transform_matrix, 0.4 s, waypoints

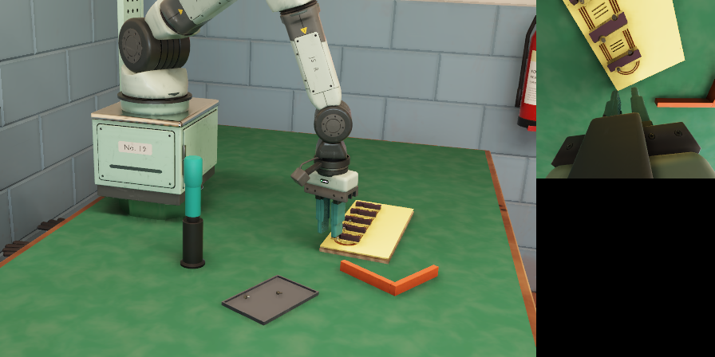R 422 -149 56, 3 6 -100, 92 -39 1, 21. Camera 577 -1386 552, -21 93 -31, 97 24 4
matrix: 0.393 0.919 0.033 0.422 0.917 -0.394 0.061 -0.149 0.069 0.006 -0.998 0.056; gripper: 0.021

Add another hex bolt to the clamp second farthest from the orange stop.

matrix: 0.746 0.664 -0.055 0.411 0.661 -0.748 -0.059 -0.172 -0.080 0.008 -0.997 0.061
